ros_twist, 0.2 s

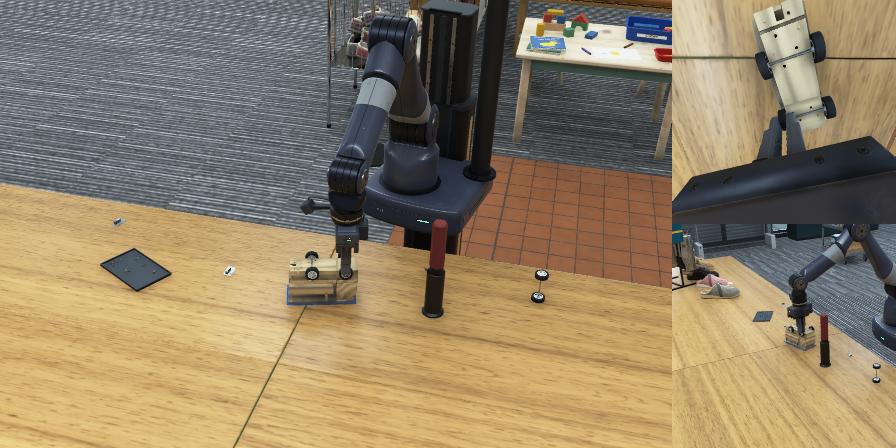R 555 55 97, -2 -1 -100, -88 -47 2, 9. Base. Camera 1893 699 1120, -76 -38 -53, -45 89 1

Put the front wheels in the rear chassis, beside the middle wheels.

twist: {linear: {x: -0.001, y: -0.001, z: -0.002}, angular: {x: -0.01, y: -0.02, z: 0.01}}
gripper: {position: 0.000}
cmd_vel: {linear: {x: 0.000, y: 0.000}, angular: {z: 0.00}}
